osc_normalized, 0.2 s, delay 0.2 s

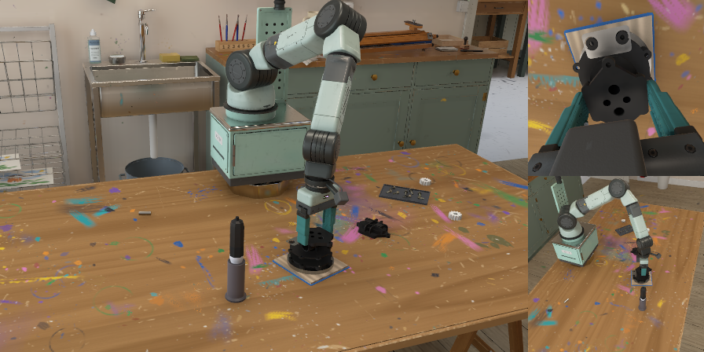R 495 -35 91, 0 1 -100, -34 94 1, 73. Camera 1626 -619 775, -86 34 -39, 35 94 4

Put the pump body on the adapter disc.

[0.000, 0.001, -0.011, 0.000, 0.000, 0.000, -0.28]
